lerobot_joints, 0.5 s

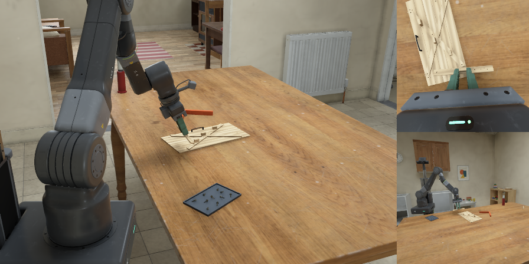R joints -79 50 86 -31 36 84, 288 551 846, 33 15 -93, 33 -94 -3, 17. Torso joints 432. Base. Camera 312 -816 1420, 2 92 -39, 100 -2 0
{"j1.pos": -79.2, "j2.pos": 50.4, "j3.pos": 85.7, "j4.pos": -31.1, "j5.pos": 36.2, "j6.pos": 84.4, "grip.pos": 15, "t1.pos": 431.9, "forward.pos": 0.0, "left.pos": 0.0, "turn_left.pos": 0.0}

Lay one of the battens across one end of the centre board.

{"j1.pos": -84.7, "j2.pos": 55.3, "j3.pos": 85.8, "j4.pos": -54.6, "j5.pos": 31.2, "j6.pos": 102.0, "grip.pos": 9, "t1.pos": 431.9, "forward.pos": 0.0, "left.pos": 0.0, "turn_left.pos": 0.0}
